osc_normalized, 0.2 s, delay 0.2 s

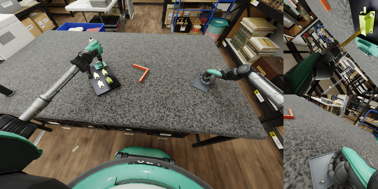R 602 -337 1, -9 30 -95, 96 26 0, 0, tips 18 40 105, 19 54 107, 6 45 65, -10 42 57, -22 41 52. L 684 379 175, 76 65 -7, -64 76 11, 0, tips 34 -64 103, 20 -40 66, 6 -39 66, -9 -35 61, -22 -33 58. Base. Camera 135 8 508, 55 7 -83, 10 -99 -2

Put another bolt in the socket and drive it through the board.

[-0.002, 0.004, 0.029, 0.000, 0.000, 0.000, 1.00, 0.000, 0.000, 0.000, 0.000, 0.000, 0.000, 0.000, 0.000, 0.000, 0.000, 0.000, 0.000, 0.000, 0.000, 0.000, 0.000, 0.000, 0.000, 0.000, 0.000, 0.000, 1.00, 0.000, 0.000, 0.000, 0.000, 0.000, 0.000, 0.000, 0.000, 0.000, 0.000, 0.000, 0.000, 0.000, 0.000, 0.000, 0.000, 0.000, 0.000]
